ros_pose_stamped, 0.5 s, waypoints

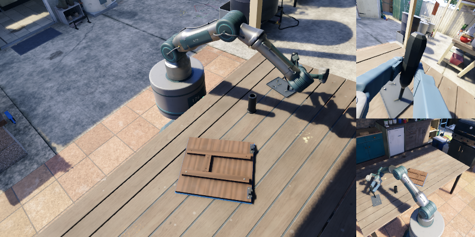R 594 297 915, -48 80 -36, 86 51 0, 29. Base. Camera 1053 -800 1770, -57 40 -72, 69 71 -15
pose: {position: {x: 0.5937, y: 0.2970, z: 0.9149}, orientation: {x: -0.409, y: -0.716, z: -0.278, w: 0.492}}
gripper: {position: 0.0288}
base: {forward: 0.0000, left: 0.0000, turn_left: 0.000}

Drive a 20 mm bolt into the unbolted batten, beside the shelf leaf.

pose: {position: {x: 0.5985, y: 0.2972, z: 0.9261}, orientation: {x: -0.408, y: -0.717, z: -0.280, w: 0.491}}
gripper: {position: 0.0000}
